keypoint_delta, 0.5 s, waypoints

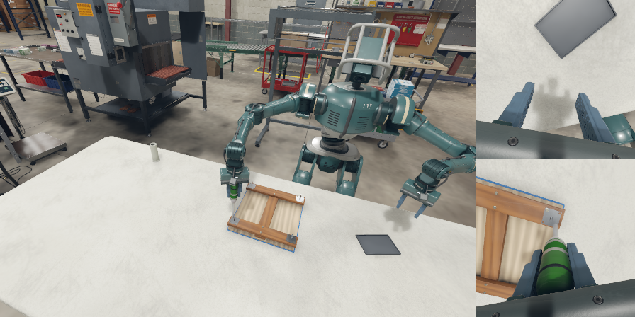R 9 660 705, 0 100 -2, -99 0 -17, 31. L 719 674 657, 0 100 1, -64 -1 77, 56. Base. Camera 1595, 2 56 82, 100 -4 0

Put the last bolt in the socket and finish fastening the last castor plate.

R500501500469499497530500507 L499500500501500499501500499 B500500500
